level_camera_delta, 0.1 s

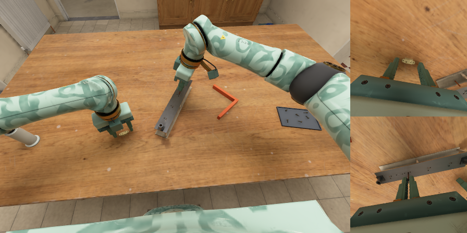R 23 414 404, -20 98 8, -39 0 -92, 6. L -194 486 249, 0 100 0, 90 0 44, 50. Base. Camera 515, 0 84 54, 100 0 0

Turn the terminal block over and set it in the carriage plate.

R499503501500500500494 L499507499 B500500500
